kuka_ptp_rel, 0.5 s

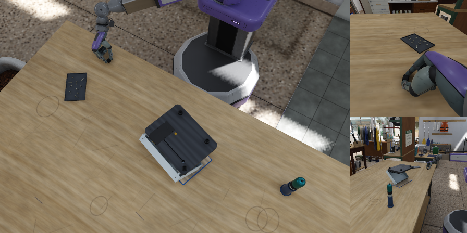R joints 47 80 124 48 -67 -28, 595 -344 17, 15 58 -80, 94 -33 -7, 0, tips 15 35 122, 15 64 122, 7 34 79, -8 30 71, -17 31 63. Torso joints 545. Base. Camera 1144 405 1300, -33 -22 -92, -52 85 -2

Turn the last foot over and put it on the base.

PTP_REL {A1 0.07, A2 -0.23, A3 0.5, A4 0.24, A5 0.09, A6 -0.05}
GRIP(1.1)
SET_thumb({thumb_x -0.3, thumb_y -4.7, thumb_z 1.1})
SET_index({index_x -0.1, index_y 5.4, index_z 0.9})
SET_ring({ring_x -0.8, ring_y -0.1, ring_z 1.1})
